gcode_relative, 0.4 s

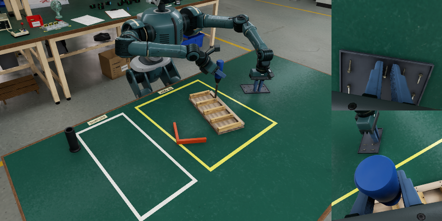R 537 -29 947, 27 72 -64, 94 -35 0, 35. L 596 242 778, 0 -1 -100, -63 -78 1, 14. Base. Camera 1223 -915 1535, -63 49 -60, 62 78 -1

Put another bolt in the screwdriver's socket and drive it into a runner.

T1 G91 G1 X-0.2 Y-0.5 Z-6.1 A0.0 B0.0 C0.0 S1.5
T2 G91 G1 X0.3 Y0.2 Z-3.2
